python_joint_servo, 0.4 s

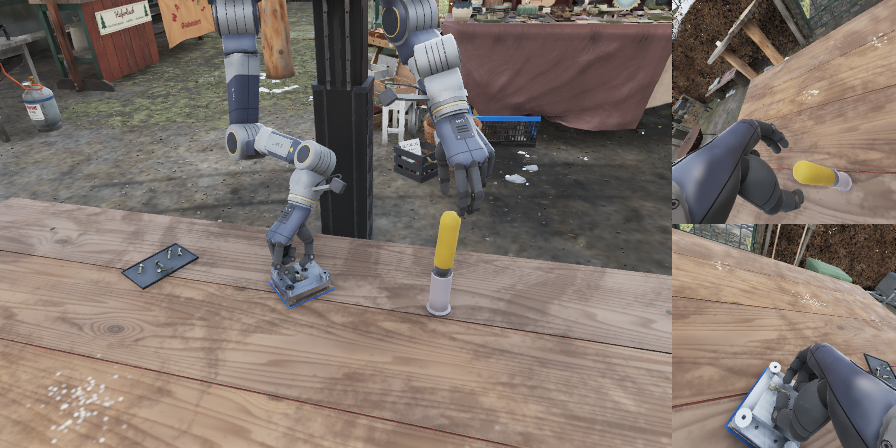R joints -23 24 -31 75 -25 -81 94, 490 53 52, 15 21 -97, 82 -57 0, 4, tips 17 33 106, 18 61 108, 7 43 74, -10 41 66, -21 39 59. L joints 47 39 -38 110 8 -107 25, 480 355 256, -4 5 -100, -86 -50 1, 60, tips 15 -9 124, 23 -85 125, 6 -84 125, -10 -40 66, -21 -39 60. Torso joints 620. Base. Camera 1216 359 662, -81 -24 -54, -26 96 -4
right.servo_j([-0.398, 0.416, -0.548, 1.314, -0.436, -1.422, 1.639])
right.gripper.move(0.004)
right.move_thumb(0.017, 0.033, 0.106)
right.move_index(0.018, 0.061, 0.108)
right.move_middle(0.007, 0.043, 0.074)
right.move_ring(-0.010, 0.041, 0.066)
right.move_little(-0.021, 0.039, 0.059)
left.servo_j([0.821, 0.674, -0.668, 1.914, 0.133, -1.867, 0.436])
left.gripper.move(0.060)
left.move_thumb(0.015, -0.009, 0.124)
left.move_index(0.023, -0.085, 0.125)
left.move_middle(0.006, -0.084, 0.125)
left.move_ring(-0.010, -0.040, 0.066)
left.move_little(-0.021, -0.039, 0.060)
torso.move(0.620)
base.move(0.000, 0.000, 0.000)

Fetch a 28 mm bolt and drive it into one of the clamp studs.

right.servo_j([-0.407, 0.415, -0.547, 1.257, -0.437, -1.370, 1.673])
right.move_thumb(0.017, 0.032, 0.106)
left.move_middle(0.006, -0.085, 0.125)
left.move_ring(-0.010, -0.041, 0.065)
